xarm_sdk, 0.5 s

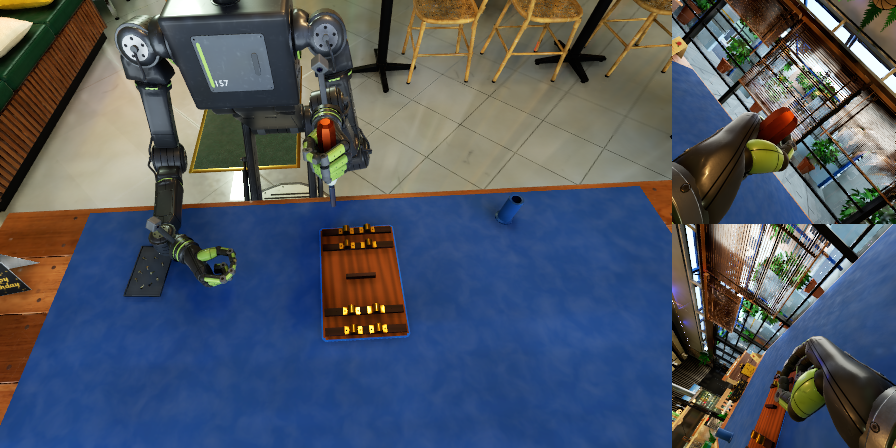R 512 -6 124, -8 99 7, 100 8 -1, 0, tips 18 39 106, 19 52 108, 6 45 64, -11 43 57, -22 41 51. L 490 175 406, 77 -63 5, -62 -77 -15, 0, tips 35 -66 102, 20 -37 69, 5 -36 69, -9 -32 65, -22 -30 62. Base. Camera 860 225 824, -53 0 -85, 4 100 -2
right.set_servo_cartesian([512.5, -5.9, 124.0, -4.1, -86.0, -81.1])
right.set_gripper_position(0)
right.move_thumb(17.9, 39.0, 106.0)
right.move_index(19.1, 51.6, 107.7)
right.move_middle(6.5, 44.6, 63.8)
right.move_ring(-10.5, 42.6, 57.0)
right.move_little(-21.7, 41.3, 51.4)
left.set_servo_cartesian([489.6, 175.1, 406.1, -71.7, -81.2, -147.3])
left.set_gripper_position(0)
left.move_thumb(35.0, -65.6, 101.7)
left.move_index(19.6, -37.0, 69.0)
left.move_middle(5.5, -35.7, 69.0)
left.move_ring(-9.1, -31.8, 64.7)
left.move_little(-21.8, -30.1, 62.4)
base.move(0.0, 0.0, 0.0)

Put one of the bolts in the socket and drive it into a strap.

right.set_servo_cartesian([512.1, -5.8, 123.8, -4.2, -86.0, -81.0])
right.move_thumb(18.5, 42.8, 104.0)
right.move_index(20.1, 47.9, 105.8)
right.move_middle(6.5, 44.4, 64.0)
right.move_ring(-10.7, 42.8, 56.8)
right.move_little(-21.3, 41.3, 51.3)
left.set_servo_cartesian([508.6, 59.2, 419.1, -76.0, -80.7, -148.6])
left.move_thumb(34.2, -71.3, 98.0)
left.move_index(20.1, -46.0, 56.0)
left.move_middle(4.8, -44.8, 56.2)
left.move_ring(-9.4, -42.0, 49.2)
left.move_little(-21.8, -40.3, 43.7)
base.move(0.0, 0.1, 0.0)
